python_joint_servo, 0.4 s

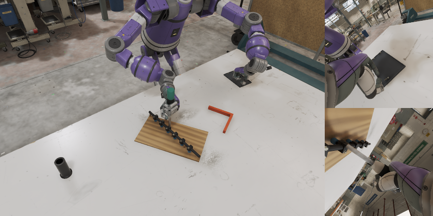R joints 84 67 -77 105 -23 -70 18, 596 -453 929, 38 -92 -4, 92 38 -2, 0, tips 35 64 103, 20 38 68, 6 37 67, -9 35 61. L joints 110 21 -102 62 106 -105 -153, 491 163 784, -2 1 -100, 97 -25 -2, 2, tips 18 -34 106, 18 -59 108, 7 -44 74, -10 -40 66. Torso joints 371. Base. Camera 1149 -800 1596, -61 39 -69, 53 85 1
right.servo_j([1.460, 1.165, -1.353, 1.838, -0.402, -1.229, 0.309])
right.gripper.move(0.000)
right.move_thumb(0.035, 0.064, 0.103)
right.move_index(0.020, 0.038, 0.068)
right.move_middle(0.006, 0.037, 0.067)
right.move_ring(-0.009, 0.035, 0.061)
left.servo_j([1.918, 0.374, -1.786, 1.086, 1.844, -1.840, -2.669])
left.gripper.move(0.002)
left.move_thumb(0.018, -0.034, 0.106)
left.move_index(0.018, -0.059, 0.108)
left.move_middle(0.007, -0.044, 0.074)
left.move_ring(-0.010, -0.040, 0.066)
torso.move(0.371)
base.move(0.000, 0.000, 0.000)

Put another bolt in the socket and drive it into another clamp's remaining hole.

right.servo_j([1.455, 1.158, -1.358, 1.828, -0.417, -1.233, 0.312])
right.move_thumb(0.034, 0.064, 0.102)
right.move_index(0.021, 0.046, 0.057)
right.move_middle(0.006, 0.045, 0.060)
right.move_ring(-0.010, 0.043, 0.053)
left.servo_j([1.918, 0.372, -1.786, 1.082, 1.844, -1.841, -2.671])
left.move_thumb(0.018, -0.035, 0.106)
left.move_middle(0.007, -0.044, 0.073)
